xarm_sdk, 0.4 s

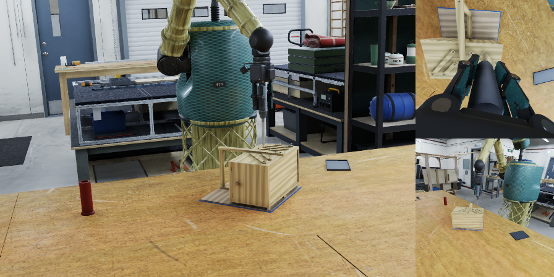R 691 135 324, 0 0 -100, -70 72 0, 32. Base. Camera 2517 -99 626, -97 1 -22, 3 100 -5
arm.set_servo_cartesian([690.8, 134.8, 323.6, 180.0, 0.0, -136.0])
arm.set_gripper_position(240)
base.move(0.0, 0.0, 0.0)

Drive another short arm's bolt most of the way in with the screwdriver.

arm.set_servo_cartesian([692.2, 136.9, 323.4, 179.9, -0.1, -136.0])
arm.set_gripper_position(173)
